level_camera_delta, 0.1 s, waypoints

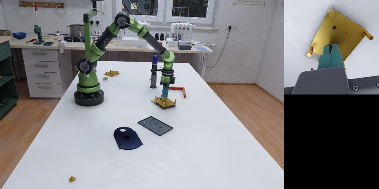R 154 515 1163, -1 100 -3, -34 -3 -94, 3. Camera 571, 2 41 91, 100 -4 0

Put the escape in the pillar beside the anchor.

R500503500500500500501
